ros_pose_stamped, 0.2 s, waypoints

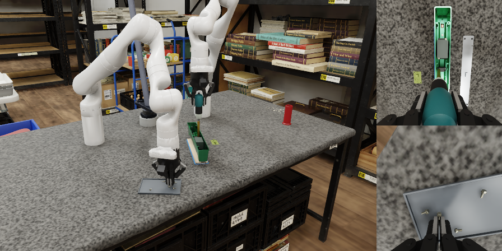R 593 -248 29, -7 8 -99, -76 -65 0, 2. L 400 30 229, 0 0 -100, -47 -88 0, 37. Camera 1412 -773 628, -75 55 -37, 59 81 1
right_pose: {position: {x: 0.5933, y: -0.2481, z: 0.0290}, orientation: {x: -0.906, y: 0.420, z: 0.047, w: 0.022}}
right_gripper: {position: 0.0017}
left_pose: {position: {x: 0.4003, y: 0.0299, z: 0.2290}, orientation: {x: -0.971, y: 0.241, z: 0.001, w: 0.002}}
left_gripper: {position: 0.0366}

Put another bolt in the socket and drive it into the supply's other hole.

right_pose: {position: {x: 0.5923, y: -0.2479, z: 0.0262}, orientation: {x: -0.905, y: 0.421, z: 0.049, w: 0.021}}
right_gripper: {position: 0.0000}
left_pose: {position: {x: 0.4000, y: 0.0301, z: 0.2271}, orientation: {x: -0.972, y: 0.237, z: 0.001, w: 0.002}}
left_gripper: {position: 0.0270}
